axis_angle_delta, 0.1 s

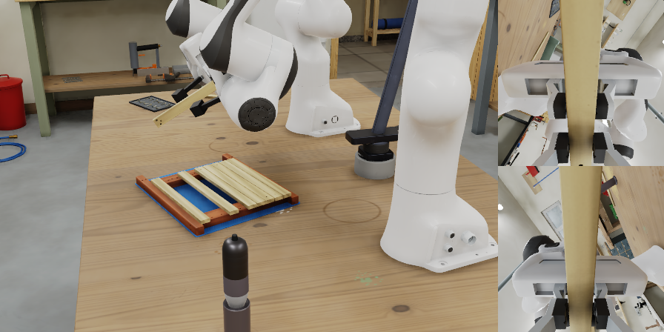R 390 -12 259, 0 100 0, -50 0 -87, 24. L 365 11 274, 0 -100 -1, 50 -1 86, 21. Camera 587 1299 625, -18 -90 -40, -98 21 -2

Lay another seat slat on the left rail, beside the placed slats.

right position: 0.0 0.0 0.0; gripper: 0.0
left position: 0.0 0.0 0.0; gripper: 0.0
